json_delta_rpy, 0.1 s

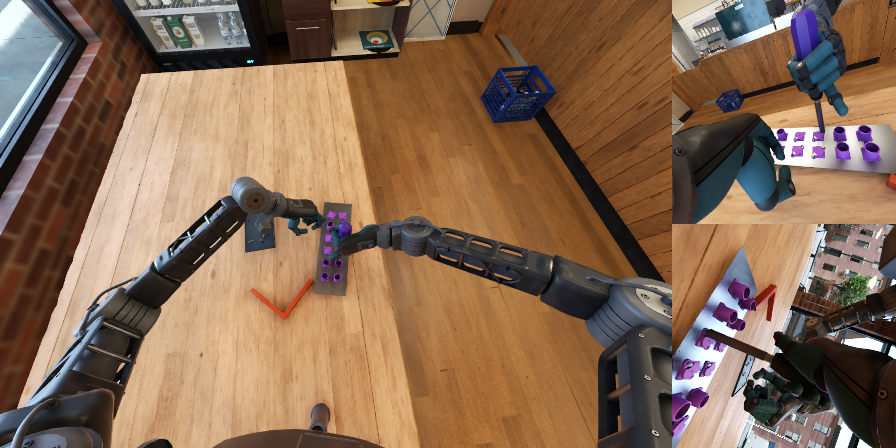R 467 52 131, 59 75 -31, -78 62 1, 0, tips 65 96 79, 21 30 72, 5 27 64, -12 29 63. L 478 118 61, -21 -13 -97, -53 85 0, 3, tips 18 -33 107, 18 -60 108, 6 -43 74, -10 -41 66. Base. Head 7 66. Camera 220 7 706, 41 5 -91, 12 -99 0

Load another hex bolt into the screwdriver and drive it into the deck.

{}
